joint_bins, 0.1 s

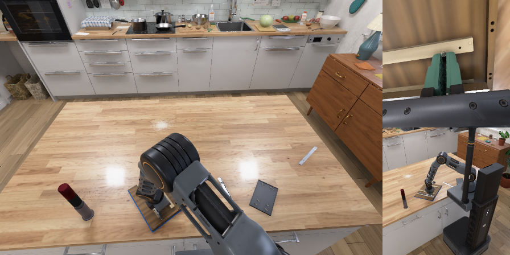R joints -43 55 103 -32 27 128, 406 257 25, 14 -20 -97, -82 -57 0, 6. Torso joints 555. Base. Camera 23 161 829, 73 -5 -68, -7 -100 0

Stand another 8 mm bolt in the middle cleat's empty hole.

128 128 128 128 128 128 57 128 128 128 128
